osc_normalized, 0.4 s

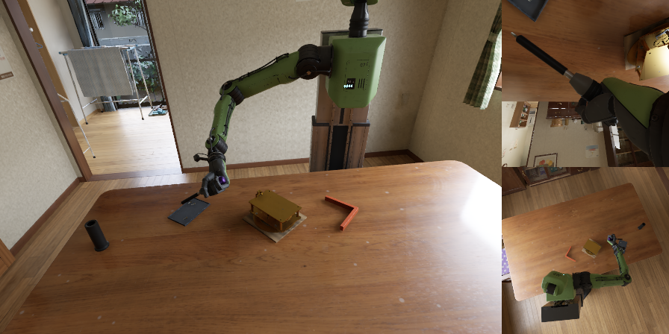R 510 -488 953, 98 -9 20, 22 48 -85, 0, tips 35 63 103, 20 37 69, 5 35 68, -9 32 63. Base. Camera 1163 -213 1440, -85 -16 -51, -15 99 -6

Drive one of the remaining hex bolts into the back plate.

[-0.035, 0.215, 0.080, 0.372, 0.051, 0.207, 1.00, 0.000, 0.000, 0.000, 0.000, 0.000, 0.000, 0.000, 0.000, 0.000, 0.000, 0.000, 0.000, 0.000, 0.000, 0.000]
